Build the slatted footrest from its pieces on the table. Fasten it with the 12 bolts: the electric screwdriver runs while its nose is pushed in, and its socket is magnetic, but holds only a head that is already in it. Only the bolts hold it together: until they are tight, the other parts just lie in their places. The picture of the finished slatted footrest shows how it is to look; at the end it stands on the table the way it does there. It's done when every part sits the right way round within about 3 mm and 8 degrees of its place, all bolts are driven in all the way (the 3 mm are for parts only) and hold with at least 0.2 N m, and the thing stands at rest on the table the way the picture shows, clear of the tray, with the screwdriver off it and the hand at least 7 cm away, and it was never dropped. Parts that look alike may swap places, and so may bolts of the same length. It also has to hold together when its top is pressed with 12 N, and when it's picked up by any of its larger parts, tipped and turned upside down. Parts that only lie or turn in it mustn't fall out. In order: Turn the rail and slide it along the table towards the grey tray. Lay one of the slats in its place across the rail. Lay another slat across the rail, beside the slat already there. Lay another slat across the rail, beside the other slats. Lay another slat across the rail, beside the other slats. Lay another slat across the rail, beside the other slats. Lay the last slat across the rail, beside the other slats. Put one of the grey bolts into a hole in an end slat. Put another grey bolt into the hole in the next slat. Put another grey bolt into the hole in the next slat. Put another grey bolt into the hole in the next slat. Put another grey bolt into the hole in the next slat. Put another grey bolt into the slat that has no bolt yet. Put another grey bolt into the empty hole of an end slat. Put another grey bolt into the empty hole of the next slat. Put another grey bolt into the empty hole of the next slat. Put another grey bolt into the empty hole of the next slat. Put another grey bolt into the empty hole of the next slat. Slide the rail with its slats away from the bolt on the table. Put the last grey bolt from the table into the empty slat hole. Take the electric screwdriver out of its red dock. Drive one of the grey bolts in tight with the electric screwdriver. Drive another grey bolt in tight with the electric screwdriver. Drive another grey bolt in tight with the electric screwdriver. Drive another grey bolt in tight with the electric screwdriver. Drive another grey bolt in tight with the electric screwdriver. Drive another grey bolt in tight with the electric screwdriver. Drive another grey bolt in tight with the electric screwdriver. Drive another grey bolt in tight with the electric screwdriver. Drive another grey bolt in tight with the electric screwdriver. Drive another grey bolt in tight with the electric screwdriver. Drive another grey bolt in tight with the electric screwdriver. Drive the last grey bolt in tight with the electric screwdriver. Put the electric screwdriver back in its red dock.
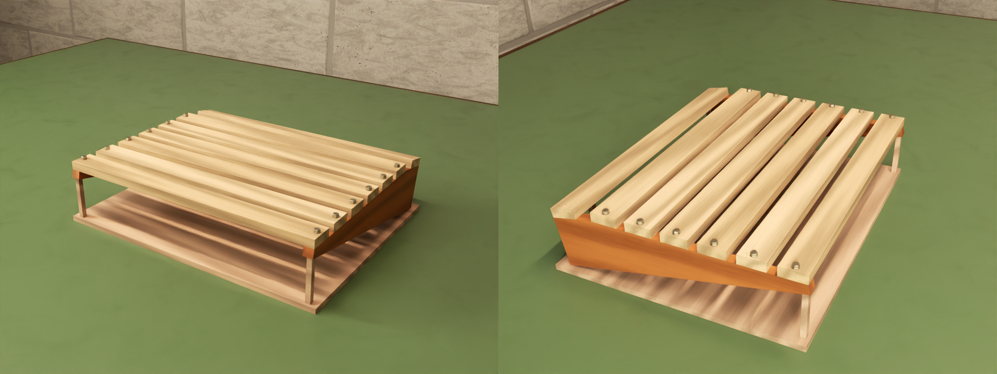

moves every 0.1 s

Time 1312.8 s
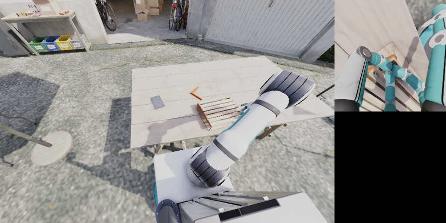C555 R654686364500600500403500475002t500491631i598468641m505507631r495507631l403469641e591564310 E489555

R499504499
R499502499
Rr501499500
hold
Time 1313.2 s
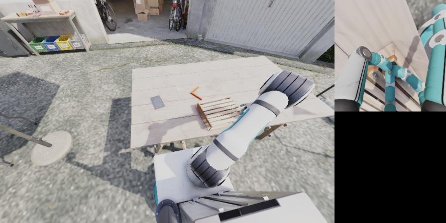C555 R654686365500600500403500475001t500491631i598468641m505506631r495507631l403469641e591564311 E489555

hold
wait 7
Rm500501500r500501500
Rt500499500
Rt500498500m501501500r499501500
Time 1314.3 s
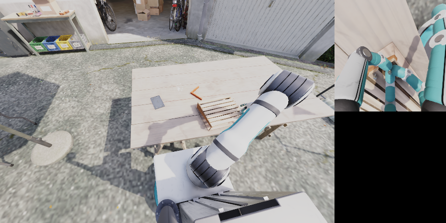C555 R654686364500600500403500475002t500491631i598468641m506506630r495507631l403469641e591564311 E489555

Rm501502500r499502500
Rt500497500m502503500r498503500
Rt500494501m503504501r497504501
Rt500494501
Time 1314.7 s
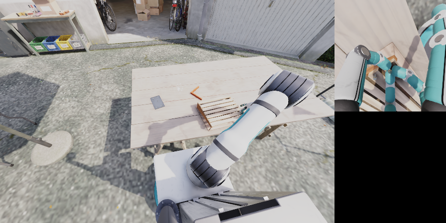C555 R654687364500600500403500475007t500488630i598468641m507508630r494509630l403469641e591564311 E489555

Rt500495501
Rt500499500r498503501
Rt500501500r498503502
Rm502502501
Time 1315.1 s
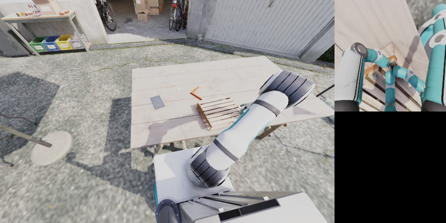C555 R654687364500600500403500475012t500484631i598468641m508510630r492511630l403469641e591564311 E489555

R499497499r498502502
R499495499
R500488500t500501500
R500482501t500500501i515495488m500502502r500501501l484495488
